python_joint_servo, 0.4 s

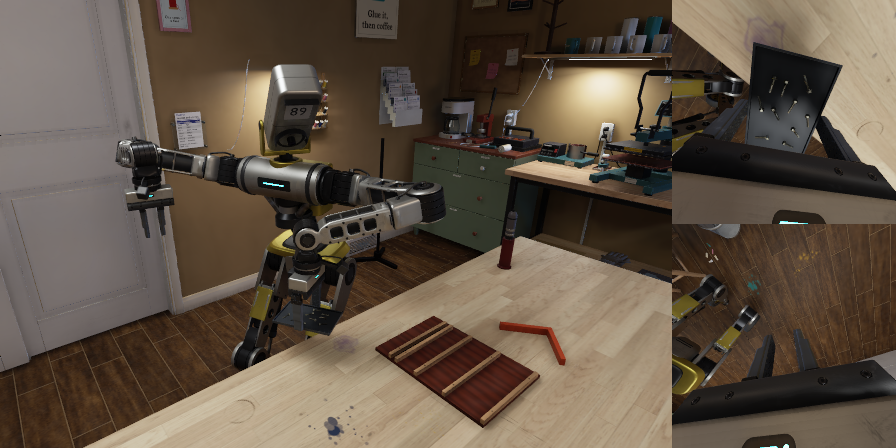R joints 110 47 -91 108 -73 99 6, 405 -184 255, 0 0 -100, 83 -56 1, 27. L joints 109 66 -117 124 -89 78 -27, 359 263 106, 1 -1 -100, 99 12 1, 96. Torso joints 345. Base. Camera 1106 722 679, -83 -43 -36, -46 89 0
right.servo_j([1.926, 0.815, -1.590, 1.877, -1.270, 1.726, 0.102])
right.gripper.move(0.027)
left.servo_j([1.907, 1.148, -2.046, 2.159, -1.551, 1.353, -0.477])
left.gripper.move(0.096)
torso.move(0.345)
base.move(0.000, 0.000, 0.000)

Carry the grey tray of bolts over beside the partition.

right.servo_j([1.918, 0.773, -1.585, 1.849, -1.272, 1.721, 0.086])
left.servo_j([1.918, 1.193, -2.047, 2.182, -1.554, 1.378, -0.467])
left.gripper.move(0.086)
base.move(0.041, 0.005, 0.241)
